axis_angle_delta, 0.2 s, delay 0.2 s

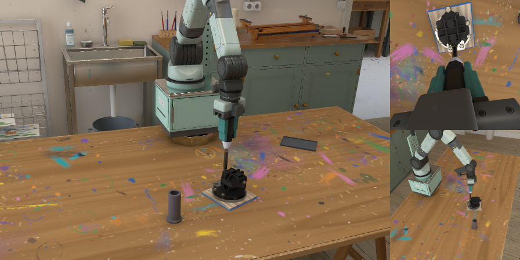R 454 -45 209, 0 0 -100, 33 -94 1, 30. Camera 1626 -619 775, -86 34 -39, 35 94 4

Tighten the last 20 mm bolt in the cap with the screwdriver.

position: 0.0 0.0 -0.4; rotation: -0.05 1.00 0.04 0.1; gripper: 0.0
